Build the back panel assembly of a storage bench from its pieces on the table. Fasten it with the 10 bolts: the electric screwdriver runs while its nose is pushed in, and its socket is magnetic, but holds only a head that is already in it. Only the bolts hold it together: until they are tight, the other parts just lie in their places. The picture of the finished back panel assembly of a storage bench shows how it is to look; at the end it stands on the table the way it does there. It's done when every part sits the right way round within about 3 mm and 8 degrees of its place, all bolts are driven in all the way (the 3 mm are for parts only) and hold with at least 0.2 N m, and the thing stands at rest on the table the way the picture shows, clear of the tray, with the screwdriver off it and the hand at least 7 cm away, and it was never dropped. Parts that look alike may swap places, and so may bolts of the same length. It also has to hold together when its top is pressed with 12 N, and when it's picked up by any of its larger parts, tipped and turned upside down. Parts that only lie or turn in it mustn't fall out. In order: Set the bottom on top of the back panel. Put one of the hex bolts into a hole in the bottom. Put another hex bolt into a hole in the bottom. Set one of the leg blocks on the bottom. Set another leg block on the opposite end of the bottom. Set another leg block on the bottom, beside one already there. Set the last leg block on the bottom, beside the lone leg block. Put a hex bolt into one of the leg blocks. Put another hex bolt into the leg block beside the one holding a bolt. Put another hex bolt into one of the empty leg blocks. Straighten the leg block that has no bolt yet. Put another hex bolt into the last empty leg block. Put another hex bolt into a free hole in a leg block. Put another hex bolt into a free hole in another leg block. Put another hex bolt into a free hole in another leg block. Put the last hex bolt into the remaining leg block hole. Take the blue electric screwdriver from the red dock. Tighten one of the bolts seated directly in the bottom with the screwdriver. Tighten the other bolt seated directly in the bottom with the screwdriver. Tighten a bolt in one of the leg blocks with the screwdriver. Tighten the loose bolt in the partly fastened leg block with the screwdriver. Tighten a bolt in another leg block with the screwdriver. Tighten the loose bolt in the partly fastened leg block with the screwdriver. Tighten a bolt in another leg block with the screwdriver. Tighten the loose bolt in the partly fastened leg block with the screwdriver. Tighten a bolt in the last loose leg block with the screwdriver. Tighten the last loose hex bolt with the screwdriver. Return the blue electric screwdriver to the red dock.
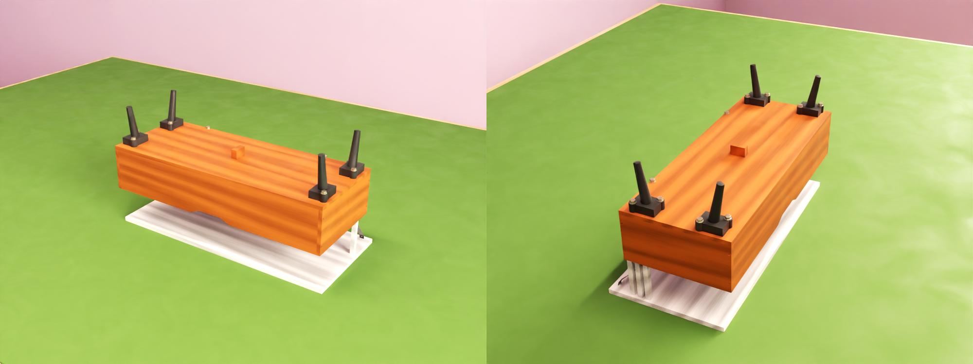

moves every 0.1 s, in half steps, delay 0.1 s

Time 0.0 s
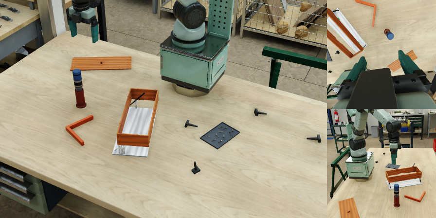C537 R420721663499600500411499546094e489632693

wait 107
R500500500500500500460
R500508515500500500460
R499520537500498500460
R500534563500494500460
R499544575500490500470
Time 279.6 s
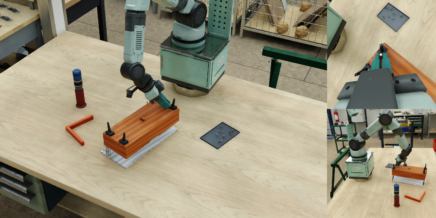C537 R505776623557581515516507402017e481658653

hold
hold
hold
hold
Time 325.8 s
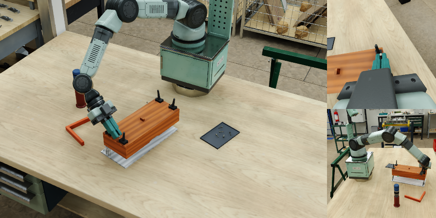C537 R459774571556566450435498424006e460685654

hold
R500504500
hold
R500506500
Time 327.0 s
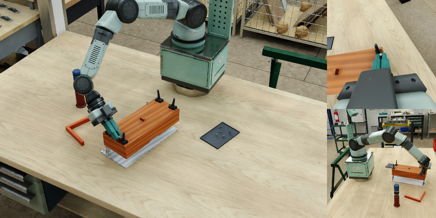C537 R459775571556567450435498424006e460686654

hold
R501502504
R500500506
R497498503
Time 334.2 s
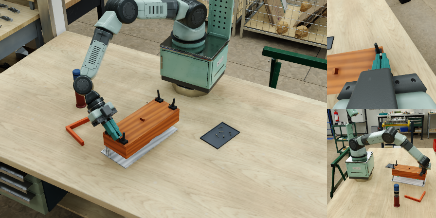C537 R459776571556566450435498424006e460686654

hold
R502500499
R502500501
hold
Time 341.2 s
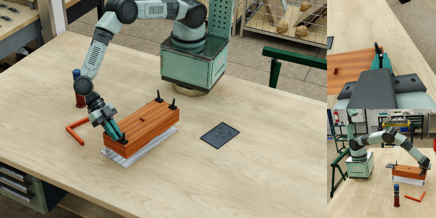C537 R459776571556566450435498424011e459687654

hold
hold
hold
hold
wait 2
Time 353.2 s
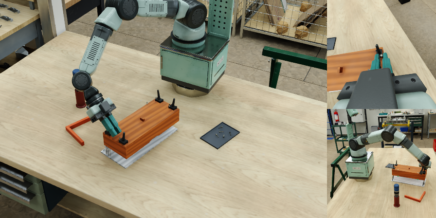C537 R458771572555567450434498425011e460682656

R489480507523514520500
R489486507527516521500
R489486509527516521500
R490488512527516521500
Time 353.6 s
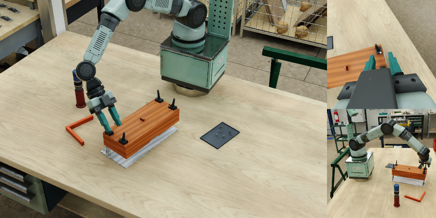C537 R455766573542580456427501431040e469671653

R488490513528516519500
R487490515530518517500
R487488517531518515500
R487488517530516513500
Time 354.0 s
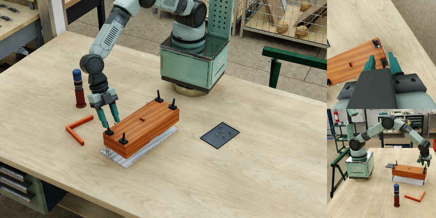C537 R453763576525592471419503442040e480665647

R486490519531518514500
R485494521532518512500
R485498521531518509500
R487504517527514508500
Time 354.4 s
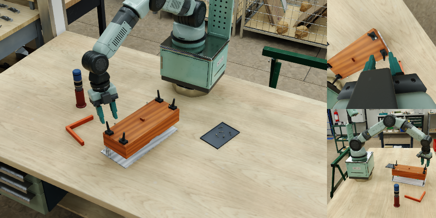C537 R450761580514599490411508454040e488666642

R493506510519510506500
R496506505510506503500
hold
hold
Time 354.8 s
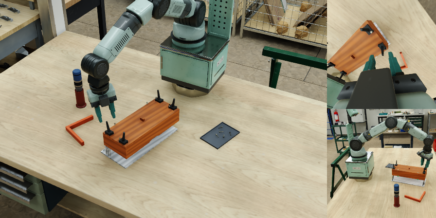C537 R448762583509600503408510463040e491670638

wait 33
R500500500500500500480
R499512504
R496528505
R497534503
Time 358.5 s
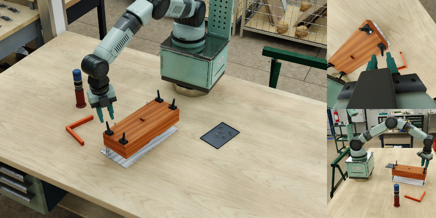C537 R448763583509600503408510463022e491670638

R500532500
R503522497
R503514497
R503510497
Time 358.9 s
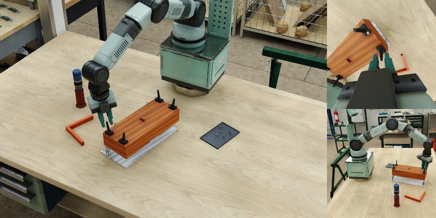C537 R448769583509600503408510463020e489674636

R501508498
hold
hold
R500498500500500500480
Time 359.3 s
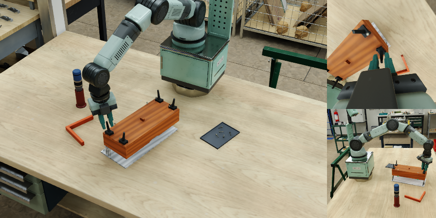C537 R448771583509600503408510463020e489675636

hold
R500500500
hold
hold
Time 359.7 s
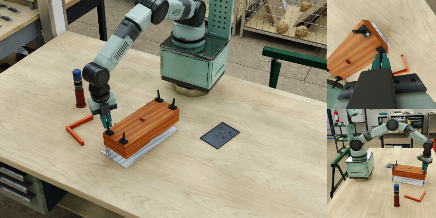C537 R448771583509600503408510463008e489675636

hold
hold
hold
hold
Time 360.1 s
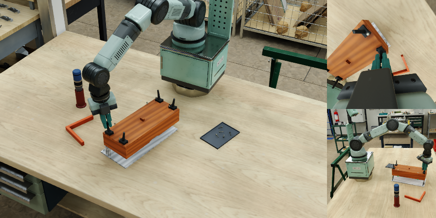C537 R448771583509600503408510463008e489675636

hold
hold
hold
R500498500502498501500
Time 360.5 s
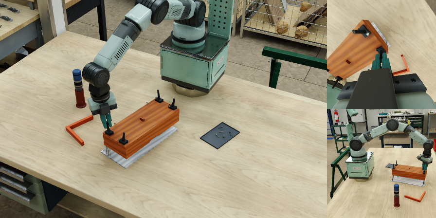C537 R448771583509600503408510463008e489675636

R500494500503494503500
R502488499505492506500
R502488499504488507500
R502494499504488507500
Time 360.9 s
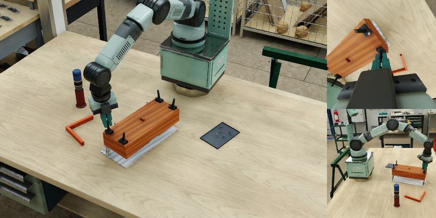C537 R448769583506600506409508459008e491674635

R502498499
R501500498502498501500
hold
hold
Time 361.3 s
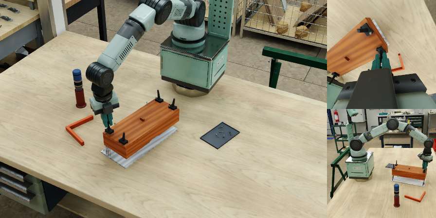C537 R448769583504600508411507455008e492674635

hold
hold
hold
hold
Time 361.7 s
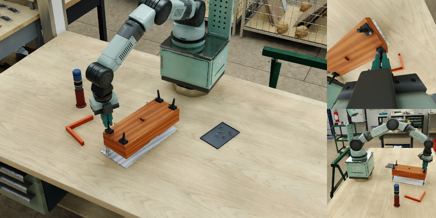C537 R448769583504600508411507455008e492674635

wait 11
R500502500
R502504501
R502506501
R500506500
R500506500
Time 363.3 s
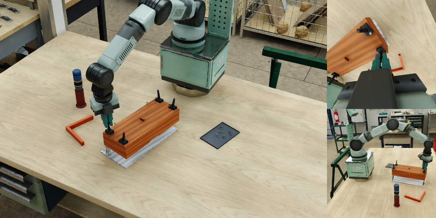C537 R449769583504600508411507455008e492675634

R500506500
hold
R500504500
hold
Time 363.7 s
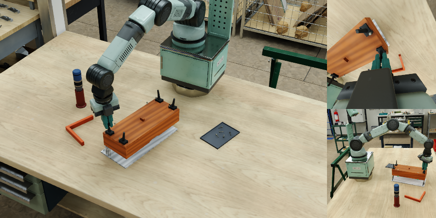C537 R449770583504600508411507455008e492675634

R500504500
hold
hold
hold
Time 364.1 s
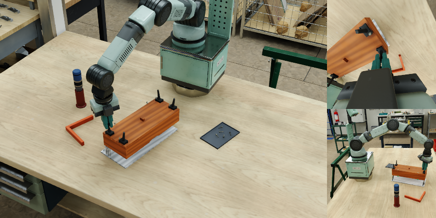C537 R449771583504600508411507455008e492675634

hold
hold
hold
R500502500500500500515
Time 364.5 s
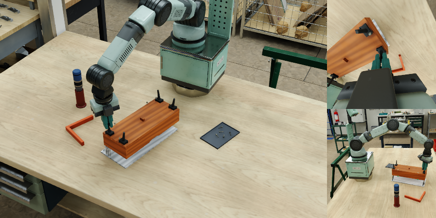C537 R449771583504600508411507455008e492675634

R500502500500500500512
hold
hold
hold
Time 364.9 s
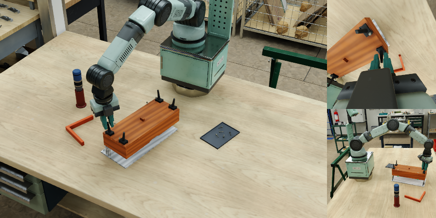C537 R449771583504600508411507455020e492675634

hold
hold
hold
hold
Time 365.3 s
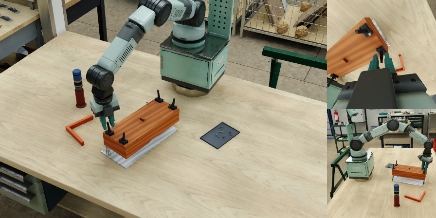C537 R449771583504600508411507455020e492675634

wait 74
R500484500
R498460499500500500508
R506434500
R518420501501502502500
R548440506507504504500e551456505
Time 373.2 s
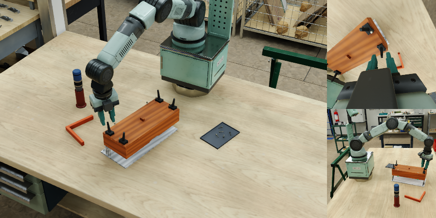C537 R449763583504600508411507455028e493671636

R582470512512510508500
R602498516518514510500
R603512520520516510500
R604522523522516509500
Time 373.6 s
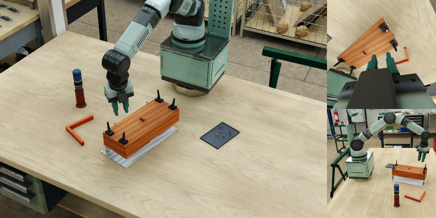C537 R464755585499599515408505462028e507663636

R600526522522516509500
R599528523522514509500
R599530525523514507500
R594530526523516507500
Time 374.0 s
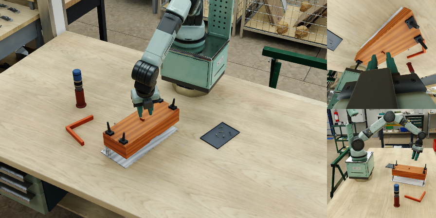C537 R486761589495595532404504473028e522664633

R591532529523516507500
R593538530524516505500e558536482
R596542529524516505500
R596544529524516505500
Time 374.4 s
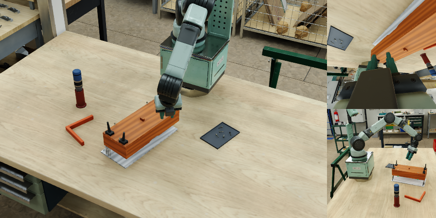C537 R506768595496588548401503486028e534670629

R593542532524514503500
R593544532525514501500
R591546529523516501500
R591548529523516501500
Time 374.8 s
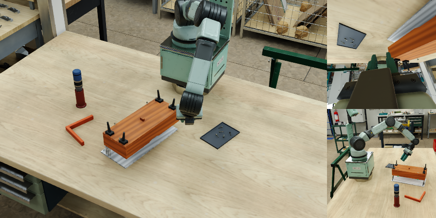C537 R527777602499578563400501497028e543680626

R593550530525516501500
R591550529523516499500
R586548528523514499500
R575542520520512497500
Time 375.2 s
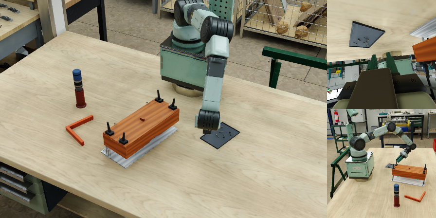C537 R547788608507566575400500509028e549693623

R568540516518512497500
R551530511513510498500
R537522509509506498500
R520512504504504499500
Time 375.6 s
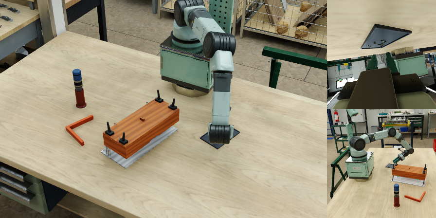C537 R561796612514555582401500517028e552707621

hold
R500502500
hold
hold
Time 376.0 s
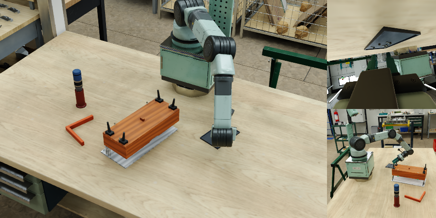C537 R564798612516553583402500519028e552709621

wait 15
R500504500500500500483
R500514500
R500520500
R500520500
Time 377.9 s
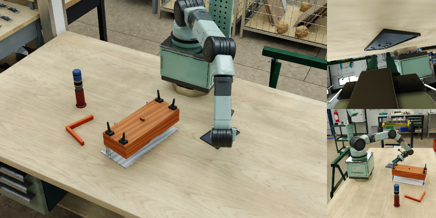C537 R564799612516553583402500519027e552711621

R500516500
R500512500
R501508498
R501508498
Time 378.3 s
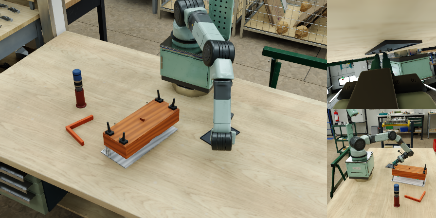C537 R564803612516553583402500519011e552714621

R500508500e506512502
R500510500
R500508500
hold
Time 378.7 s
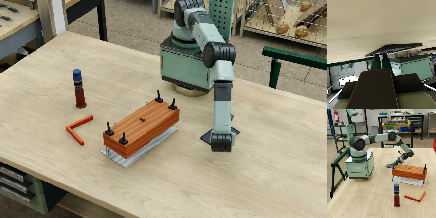C537 R564804612516553583402500519011e552716621

hold
R500500500500500500489
hold
hold
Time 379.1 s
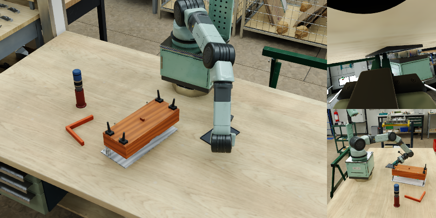C537 R564805612516553583402500519006e552717621

hold
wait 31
R500496500
R496476499
R489454497496502501500
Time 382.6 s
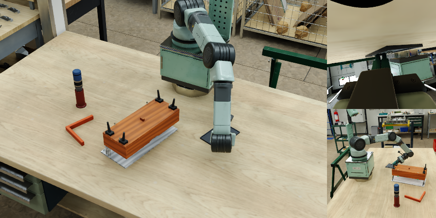C537 R563804612516553583402500519006e552716621

R469442491486508504500
R453440484477514506500
R440448478473518507500
R434456476471518508500
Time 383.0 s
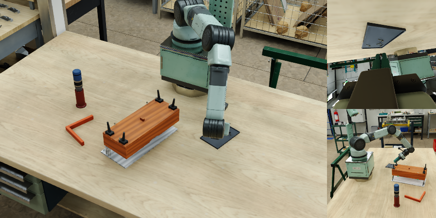C537 R556792609520563575404500526006e550699622

R428462474470518510500
R423464471469520512500e477426520
R421466470471520514500
R423468471471518514500
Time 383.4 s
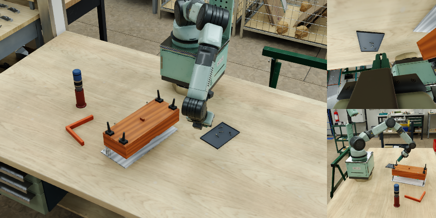C537 R540784604524580555409500540006e544681625

R421472470473518515500
R417474471472520517500
R415476470472520517500
R414478472474520517500
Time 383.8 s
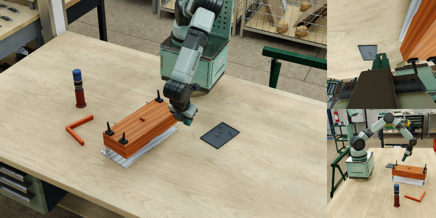C537 R523778598521592534415500553006e539669630

R414482472475518520500
R412482472473518521500
R414484474475518520500e488480511
R409484475475520522500
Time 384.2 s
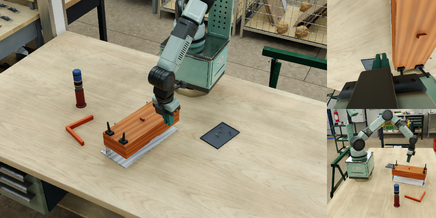C537 R504773592511599513424500565006e534663633

R413486476477520522500
R411486478479520523500
R408490481478520525500
R407492483478518525500
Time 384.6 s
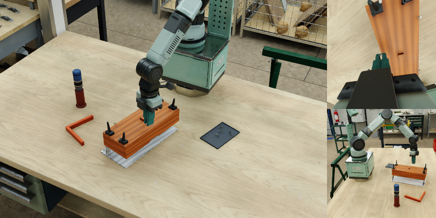C537 R484771587495600496434500575006e531660635

R409494483480518525500
R408498485482518526500
R420502489484518525500
R431506492487514521500
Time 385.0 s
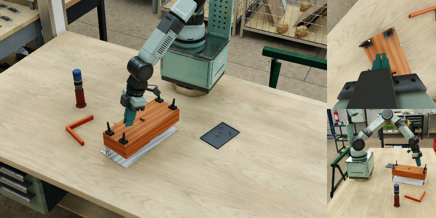C537 R465770584475596484445500584006e528661634

R453512496491510516500
R469514499493508510500
R487510500496504505500
hold
